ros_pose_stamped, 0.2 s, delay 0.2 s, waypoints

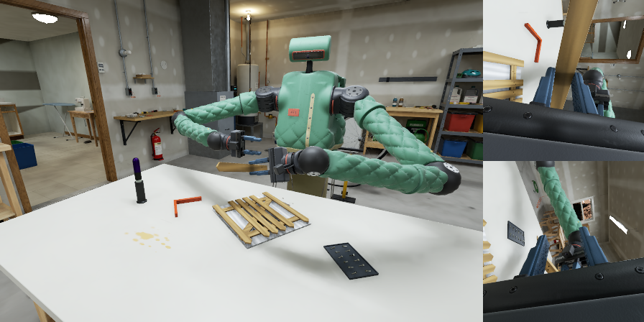R 593 -56 300, 1 100 0, 0 0 100, 46. L 759 5 268, -2 -96 -27, -32 -25 91, 26. Base. Camera 1445 339 539, -83 -46 -31, -48 87 0
right_pose: {position: {x: 0.5930, y: -0.0556, z: 0.2997}, orientation: {x: 0.004, y: 0.708, z: 0.707, w: 0.002}}
right_gripper: {position: 0.0458}
left_pose: {position: {x: 0.7592, y: 0.0049, z: 0.2683}, orientation: {x: 0.786, y: -0.133, z: 0.091, w: 0.597}}
left_gripper: {position: 0.0259}
base: {forward: 0.0000, left: 0.0000, turn_left: 0.000}

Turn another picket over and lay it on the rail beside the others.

right_pose: {position: {x: 0.5933, y: -0.0497, z: 0.3000}, orientation: {x: 0.005, y: 0.710, z: 0.704, w: 0.005}}
left_pose: {position: {x: 0.7281, y: 0.0156, z: 0.2887}, orientation: {x: 0.741, y: -0.054, z: 0.036, w: 0.668}}
left_gripper: {position: 0.0000}
base: {forward: 0.0000, left: 0.0005, turn_left: 0.000}
